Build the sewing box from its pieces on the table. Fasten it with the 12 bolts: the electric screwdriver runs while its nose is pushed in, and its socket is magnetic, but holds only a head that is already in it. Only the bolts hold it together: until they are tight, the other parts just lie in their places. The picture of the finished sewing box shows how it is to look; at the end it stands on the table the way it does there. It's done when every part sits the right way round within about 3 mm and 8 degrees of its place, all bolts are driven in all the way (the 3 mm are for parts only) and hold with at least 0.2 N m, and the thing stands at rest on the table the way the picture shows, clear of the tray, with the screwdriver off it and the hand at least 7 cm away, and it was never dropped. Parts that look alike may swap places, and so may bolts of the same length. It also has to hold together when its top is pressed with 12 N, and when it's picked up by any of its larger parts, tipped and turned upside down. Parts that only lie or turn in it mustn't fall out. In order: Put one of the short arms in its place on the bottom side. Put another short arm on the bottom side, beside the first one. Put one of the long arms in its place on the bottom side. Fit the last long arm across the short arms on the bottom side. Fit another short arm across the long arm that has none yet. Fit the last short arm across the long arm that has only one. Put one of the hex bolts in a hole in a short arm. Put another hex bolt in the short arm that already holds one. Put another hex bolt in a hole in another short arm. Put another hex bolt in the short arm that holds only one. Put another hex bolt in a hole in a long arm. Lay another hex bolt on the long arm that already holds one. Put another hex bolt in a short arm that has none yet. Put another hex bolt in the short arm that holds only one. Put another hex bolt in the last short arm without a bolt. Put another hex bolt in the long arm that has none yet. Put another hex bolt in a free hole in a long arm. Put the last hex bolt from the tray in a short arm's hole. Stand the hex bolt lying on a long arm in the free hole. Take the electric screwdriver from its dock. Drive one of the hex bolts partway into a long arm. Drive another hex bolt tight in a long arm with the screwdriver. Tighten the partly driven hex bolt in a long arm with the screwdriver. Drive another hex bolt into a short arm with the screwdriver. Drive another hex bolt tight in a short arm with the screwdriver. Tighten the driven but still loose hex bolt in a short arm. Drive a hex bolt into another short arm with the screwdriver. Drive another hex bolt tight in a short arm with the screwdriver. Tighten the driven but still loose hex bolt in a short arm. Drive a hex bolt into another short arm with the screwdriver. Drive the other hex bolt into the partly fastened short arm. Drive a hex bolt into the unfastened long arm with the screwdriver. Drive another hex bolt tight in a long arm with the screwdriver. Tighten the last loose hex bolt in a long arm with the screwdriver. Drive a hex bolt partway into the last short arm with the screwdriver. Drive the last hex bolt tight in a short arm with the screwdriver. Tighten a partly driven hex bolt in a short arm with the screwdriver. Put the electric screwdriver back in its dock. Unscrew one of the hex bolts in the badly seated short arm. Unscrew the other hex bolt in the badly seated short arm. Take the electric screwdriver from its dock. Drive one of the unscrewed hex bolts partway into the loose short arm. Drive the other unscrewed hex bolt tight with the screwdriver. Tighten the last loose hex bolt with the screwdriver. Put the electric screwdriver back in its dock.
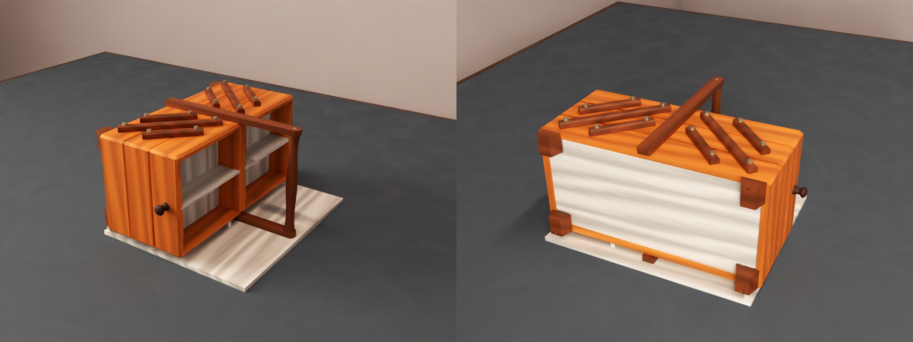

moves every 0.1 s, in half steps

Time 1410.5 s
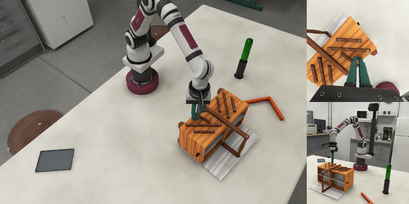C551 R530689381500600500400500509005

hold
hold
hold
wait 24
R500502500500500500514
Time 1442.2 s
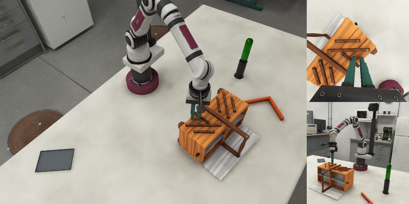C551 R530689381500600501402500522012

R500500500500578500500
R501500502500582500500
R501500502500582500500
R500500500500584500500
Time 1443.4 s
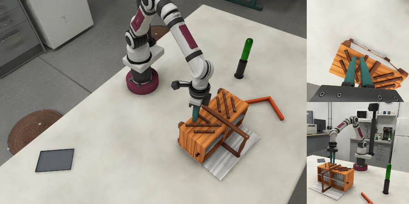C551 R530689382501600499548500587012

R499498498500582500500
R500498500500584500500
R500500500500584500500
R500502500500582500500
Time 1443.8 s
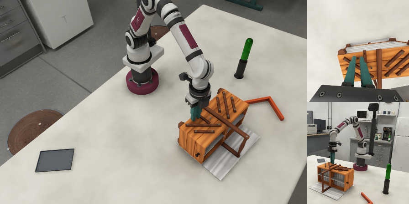C551 R530689382500600498591500542012

R501502502502582499500
R501500502502582499500
R498498501500584500500
R497498500500584500500
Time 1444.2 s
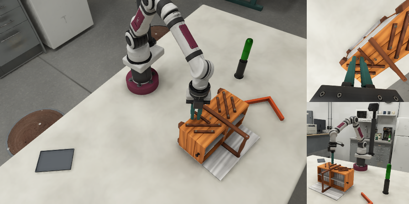C551 R531689382500600498598500482012

R500500500500584500500
R502500499500584500500
R502500499500582500500
R500498500500582500500
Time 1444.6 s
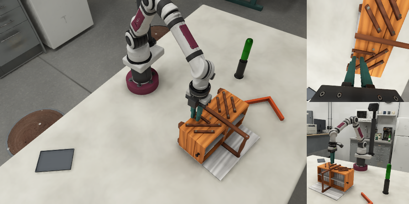C551 R531689382499600499569500428012

R500498500500582500500
R500500500500584500500
R498500501499584498500
R498500501499582498500
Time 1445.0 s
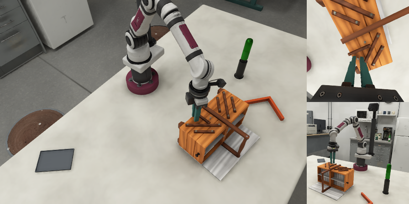C551 R531689381499600499515499401012

R500500500500584500500
R500500500500584500500
R500500500500582500500
R500500500500582500500
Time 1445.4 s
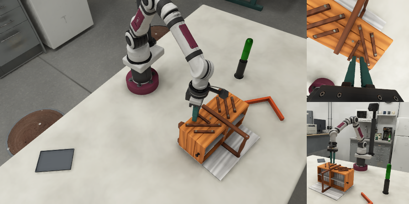C551 R531689381499600500454499411012

R500502500500584500500
R500502500500582500500
R500500500500558500500
R502500499500526500500
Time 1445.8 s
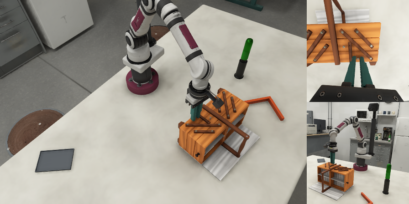C551 R530689381499600500418499443012

hold
R500500500
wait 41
R500500500500500500494
hold
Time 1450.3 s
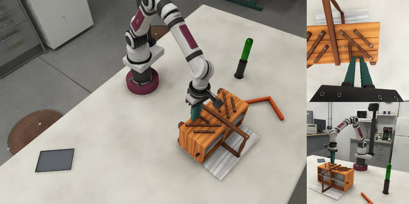C551 R530689381499600500417499444012

hold
hold
R500500500
R500500500500500500497
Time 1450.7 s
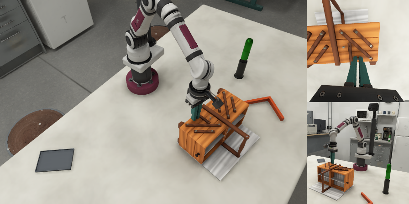C551 R530689381499600500417499444005

hold
hold
R500500500500500500505
hold
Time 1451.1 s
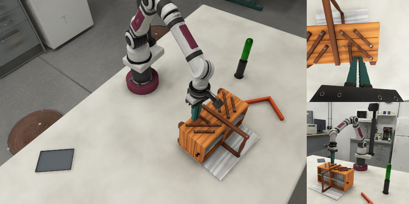C551 R530689381499600500417499444005

R500500500500482500500
R500500500500448500500
R500500500500424500500
R501500502500418500500
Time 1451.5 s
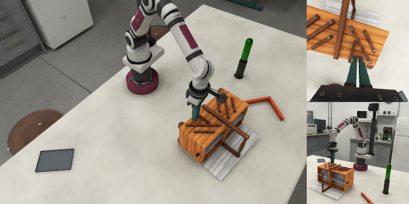C551 R531689381499600500447499416005

R501500502500418500500
R500502500500418500500
R502502499502416499500
R502502499502416499500
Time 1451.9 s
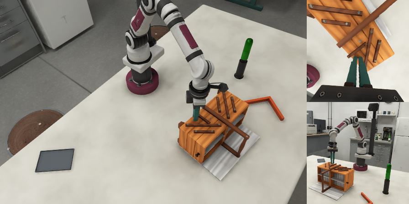C551 R531689381499600500505500400005

R502500499500418500500
R502500499499416498500
R502500499499416498500
R500502497500416500500
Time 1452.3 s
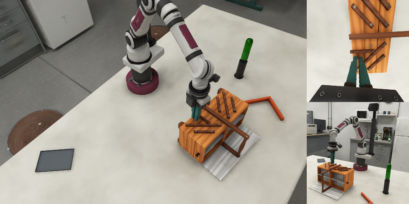C551 R531689382499600499563500422005

R500502497500416500500
R500502497500418500500
R500502497497418500500
R500502497497416500500
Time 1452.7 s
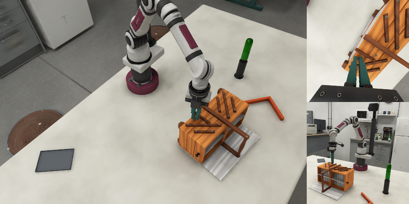C551 R531689382500600499596500473005

R500500497498416501500
R502500499498418501500
R502500499499416498500
R500500497499416498500
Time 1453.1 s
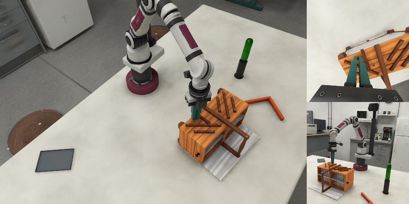C551 R530689382501600499594500534005

R500500497500418500500
R502500499498418501500
R502500499497416500500
R502500499499416498500
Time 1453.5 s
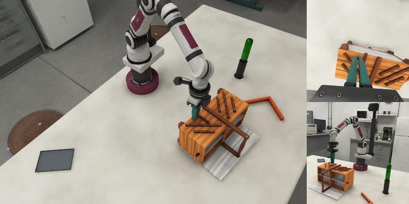C551 R530689382501600499556501583005

R500500497500416500500
R500500497500418500500
R500500497499418498500
R500500497499418498500
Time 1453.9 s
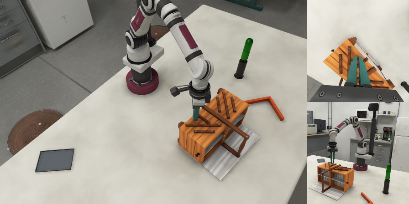C551 R530689382501600500498500600005

R500500497498416501500
R500500497498416501500
R500500497499416498500
R500502497499418498500
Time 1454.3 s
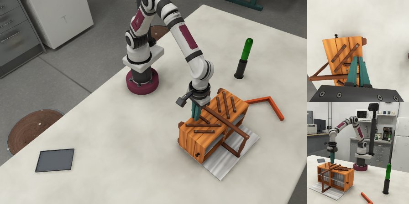C551 R530689382501600501446500584005

R500502497497418500500
R500502497497416500500
R500502497499416498500
R500502497500416500500
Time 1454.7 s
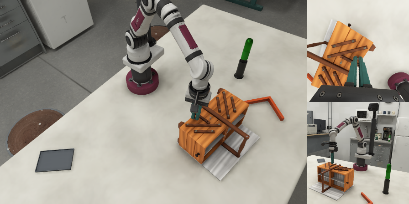C551 R530689381500600502405500530005

R500502497498436501500
R500502497497470500500
hold
hold
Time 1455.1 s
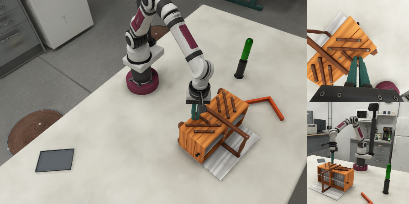C551 R530689381500600501400500509005

hold
R500502497500500500515
R500502497499500498507
hold
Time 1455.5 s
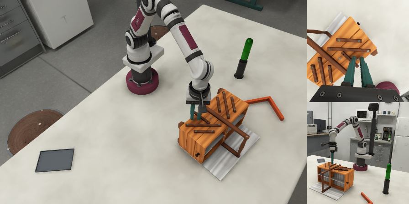C551 R530689381500600501400500509012

hold
hold
hold
hold
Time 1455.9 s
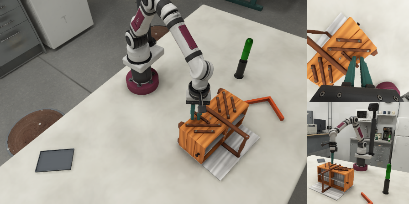C551 R530689381500600501400500509012

hold
hold
hold
R500500500501522502500
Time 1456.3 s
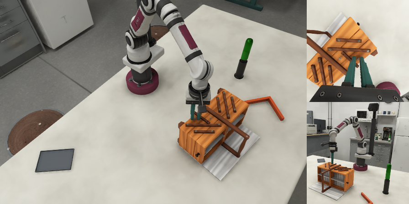C551 R530689381500600501401500511012

R500500500501554502500
R501500502500576500500
R500500500500584500500
R500500500500584500500
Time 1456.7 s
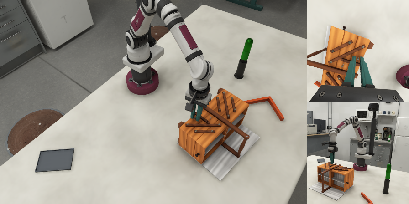C551 R530689381501600501421500562012

R500500500500584500500
R501500502500582500500
R501500502500584500500
R500500500500584500500
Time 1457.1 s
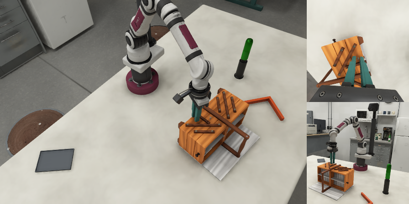C551 R530689382501600500465501594012

R500500500500584500500
R500500500500582500500
R498500501500582500500
R498500501500582500500
